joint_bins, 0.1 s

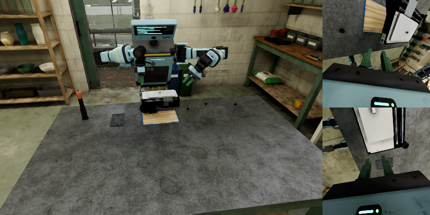R joints 135 28 -84 96 -77 101 -22, 502 -108 1040, 2 1 -100, 100 4 2, 31. L joints 138 68 -100 115 -54 65 43, 450 215 997, 1 -62 -78, 2 -78 62, 27. Torso joints 367. Base. Camera 1695 -89 1593, -84 8 -54, 10 100 0

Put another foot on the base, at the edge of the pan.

127 128 128 128 128 128 128 71 125 125 123 130 114 129 134 64 129 128 128 128
